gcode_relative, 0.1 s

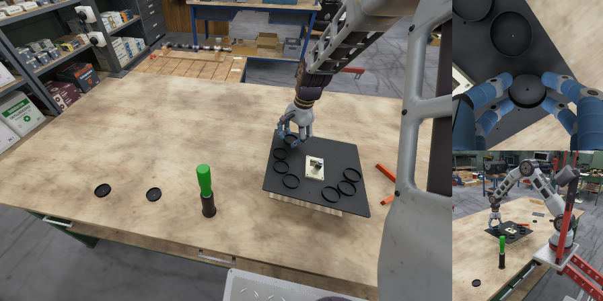R 841 74 116, 0 0 -100, 67 74 0, 35, tips 19 -26 146, 18 25 146, -18 25 146, -18 -26 146. Base. Head 12 48. Camera 291 206 614, 66 14 -74, 20 -98 0

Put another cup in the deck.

G91 G1 X-2.0 Y1.4 Z-0.3 A0.0 B0.0 C0.0 S20.3
